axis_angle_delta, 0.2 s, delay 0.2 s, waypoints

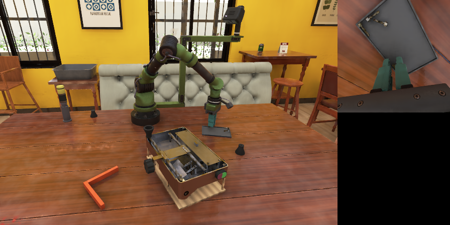R 147 352 30, 0 0 -100, 77 -64 1, 13. Camera 1075 -6 535, -90 12 -42, 13 99 1

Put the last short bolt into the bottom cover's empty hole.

position: 0.0 0.2 -1.1; rotation: 0.95 -0.28 0.14 0.1
